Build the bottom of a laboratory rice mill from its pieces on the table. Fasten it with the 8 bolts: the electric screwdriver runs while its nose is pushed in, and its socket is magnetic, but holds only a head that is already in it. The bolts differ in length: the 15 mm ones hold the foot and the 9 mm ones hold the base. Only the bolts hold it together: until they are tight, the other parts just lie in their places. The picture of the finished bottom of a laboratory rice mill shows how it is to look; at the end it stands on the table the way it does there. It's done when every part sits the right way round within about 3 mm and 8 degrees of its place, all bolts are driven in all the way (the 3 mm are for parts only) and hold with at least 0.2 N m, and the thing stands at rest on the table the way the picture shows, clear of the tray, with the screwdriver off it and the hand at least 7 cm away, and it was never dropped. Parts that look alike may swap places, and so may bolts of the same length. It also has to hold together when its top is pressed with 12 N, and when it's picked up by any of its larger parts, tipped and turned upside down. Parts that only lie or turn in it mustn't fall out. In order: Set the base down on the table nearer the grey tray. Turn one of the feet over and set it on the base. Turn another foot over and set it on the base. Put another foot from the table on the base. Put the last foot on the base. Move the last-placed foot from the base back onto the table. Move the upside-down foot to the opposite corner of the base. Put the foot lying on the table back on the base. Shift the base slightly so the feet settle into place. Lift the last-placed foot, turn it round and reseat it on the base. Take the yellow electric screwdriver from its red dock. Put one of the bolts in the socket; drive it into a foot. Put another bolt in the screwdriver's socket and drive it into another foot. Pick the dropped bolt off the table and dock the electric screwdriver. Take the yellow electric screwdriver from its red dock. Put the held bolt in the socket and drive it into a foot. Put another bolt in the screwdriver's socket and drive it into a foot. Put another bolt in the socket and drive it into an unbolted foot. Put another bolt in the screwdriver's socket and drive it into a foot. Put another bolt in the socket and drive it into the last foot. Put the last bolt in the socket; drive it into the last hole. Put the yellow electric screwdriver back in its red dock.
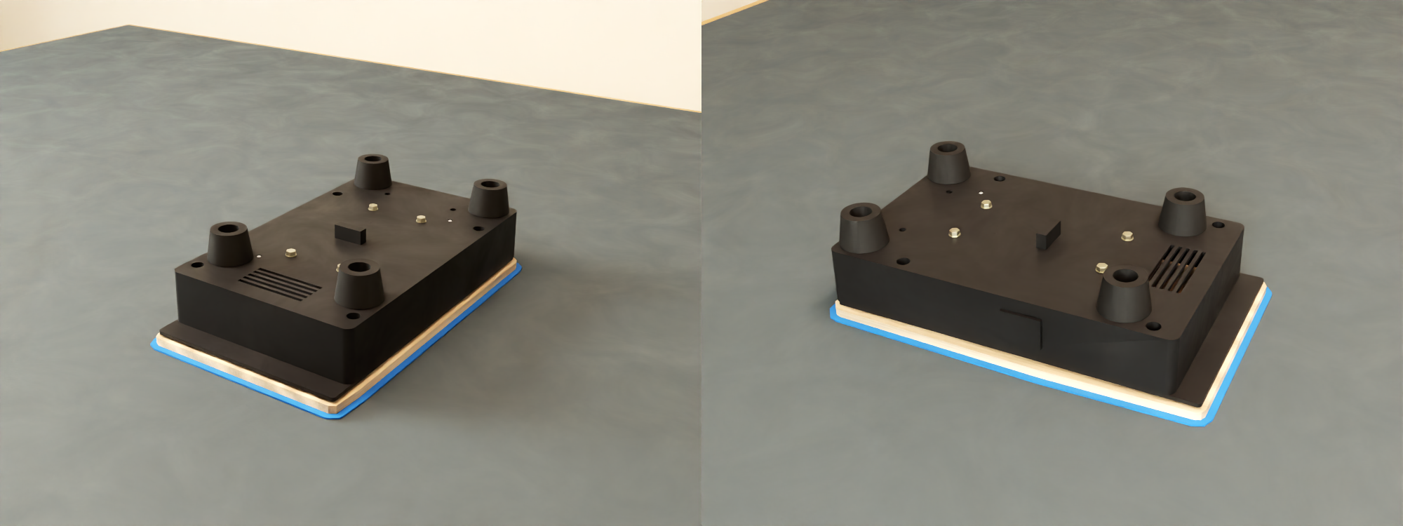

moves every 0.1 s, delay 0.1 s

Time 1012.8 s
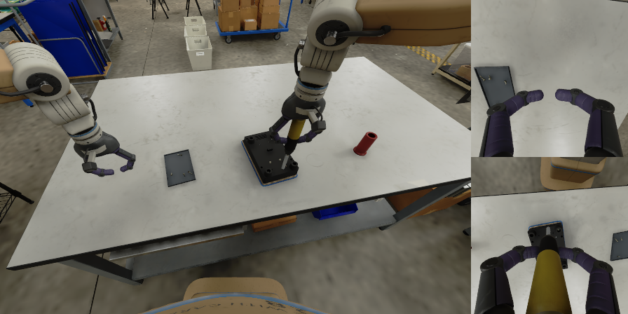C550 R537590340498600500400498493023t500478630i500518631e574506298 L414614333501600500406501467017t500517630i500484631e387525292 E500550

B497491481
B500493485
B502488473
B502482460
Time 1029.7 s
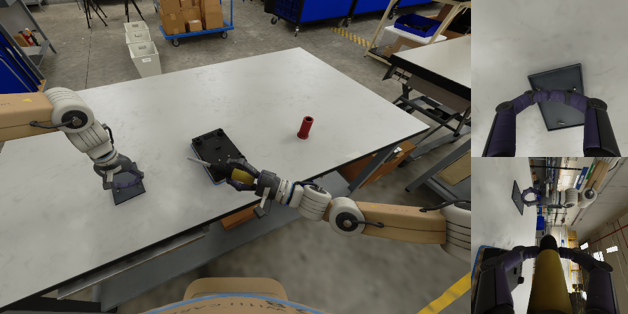C550 R492602327408498540502400499023t500479630i500518630e603581277 L413634334501600501406501466000t500507629i500494629e388537294 E500550

hold
Lt500490494
hold
hold
hold
hold
hold
hold
hold
hold
hold
hold
hold
Li500517486
hold
hold
hold
hold
Rt500520486
hold
hold
hold
hold
hold
hold
hold
Lt500491495
hold
hold
Li500518485
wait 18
Li500518484
hold
hold
hold
R500498499
R496498500 L500496499
R492498502 L500492499
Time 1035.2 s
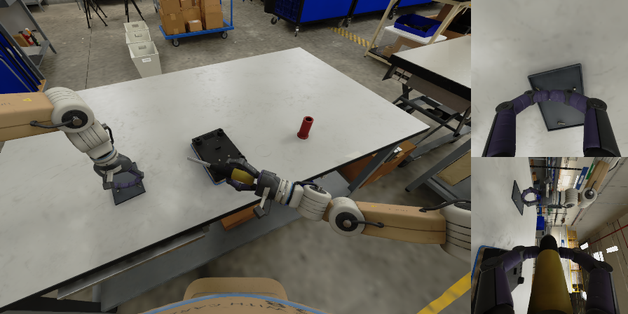C550 R491602327408498540502400499023t500479630i500518630e603581277 L413634334501600501406501466000t500507629i500494629e388537294 E500550

R488498505 L501488499500502500500
R485498506 L502485499500504500500
R484497506 L506483500500509500500t500491496
R485497506 L509482501500515500500
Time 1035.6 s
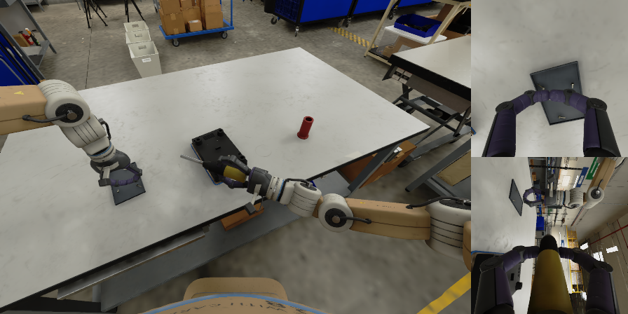C550 R486602330408498539502400499023t500479630i500518630e598582279 L413629334501600501405501470000t500507629i500494629e387535294 E500550

R488497504 L513484502500522501500
R492498502 L515486503500527501500
R496498501 L516487503499530500500
R497498500 L517487503500531500500e515487508
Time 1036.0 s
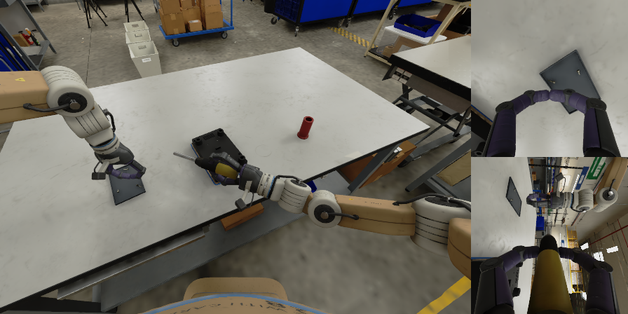C550 R481602332408498540502400499023t500479630i500518630e593583281 L419623335501600501400501505000t500507629i500494630e390531296 E500550

Re497498503 L516487503500531500500
L515487503500531500500
R501499499 L516488503500532500500
Ri500472482 L517486504500532500500i500519483
